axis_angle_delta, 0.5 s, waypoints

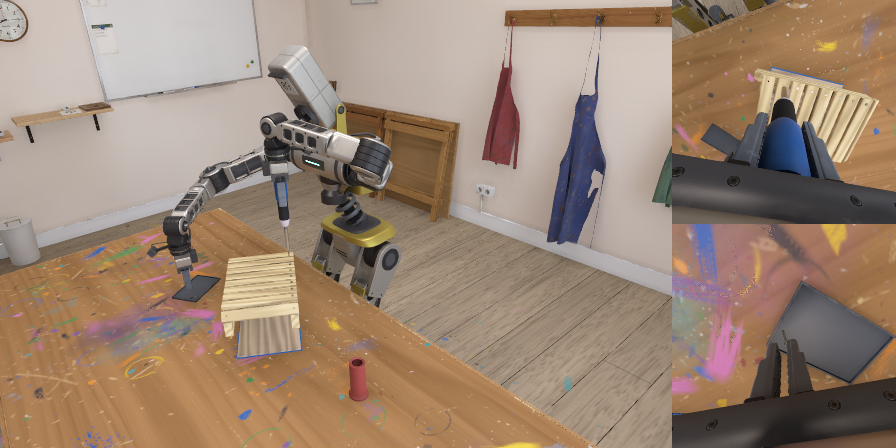R 551 -132 58, 0 0 -100, -30 -95 0, 9. L 330 147 365, 1 0 -100, 53 85 0, 36. Base. Camera 992 1244 868, -55 -72 -42, -77 63 -6

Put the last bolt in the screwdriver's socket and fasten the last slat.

right position: 0.0 0.0 0.0; gripper: 0.9
left position: -0.2 -0.1 -0.4; rotation: 0.32 0.90 -0.30 0.6; gripper: 2.6
base: -0.1 0.0 0.0
